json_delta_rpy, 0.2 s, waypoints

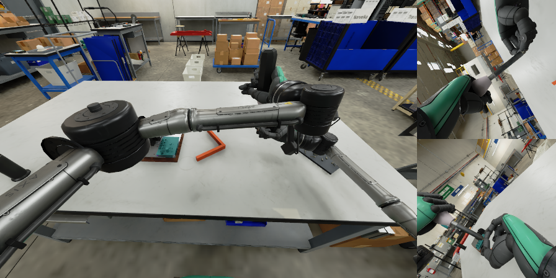R 567 -149 125, -34 94 7, 94 34 0, 0, tips 18 40 106, 20 52 108, 6 44 69, -10 41 62, -22 40 56. L 597 -90 253, 65 73 -21, -74 67 2, 0, tips 16 -62 116, 22 -47 118, 5 -32 116, -10 -38 76, -22 -36 73. Base. Head 2 29. Camera 202 2 429, 72 2 -69, 3 -100 -1

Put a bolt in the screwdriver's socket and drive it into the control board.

{"right": {"position": {"x": -0.6, "y": 0.5, "z": 0.8}, "rotation": {"roll": 0.0, "pitch": -0.1, "yaw": 0.0}, "thumb": {"thumb_x": 1.0, "thumb_y": 3.9, "thumb_z": -1.8}, "index": {"index_x": 0.3, "index_y": -3.3, "index_z": -1.9}, "middle": {"middle_x": 0.0, "middle_y": -0.1, "middle_z": -0.2}, "ring": {"ring_x": 0.0, "ring_y": -1.0, "ring_z": 0.0}, "little": {"little_x": 0.1, "little_y": 0.5, "little_z": -0.6}}, "left": {"position": {"x": 1.6, "y": -5.0, "z": 2.8}, "rotation": {"roll": 1.9, "pitch": 1.1, "yaw": 0.0}, "grip": 0.01, "thumb": {"thumb_x": 8.6, "thumb_y": -12.1, "thumb_z": -7.2}, "index": {"index_x": -2.9, "index_y": 10.6, "index_z": -6.3}, "middle": {"middle_x": -0.3, "middle_y": 0.5, "middle_z": 0.1}, "ring": {"ring_x": -0.2, "ring_y": -2.0, "ring_z": -9.8}, "little": {"little_x": 1.1, "little_y": -2.9, "little_z": -13.6}}, "base": {"forward": 0.0, "left": -0.1, "turn_left": 0.0}}
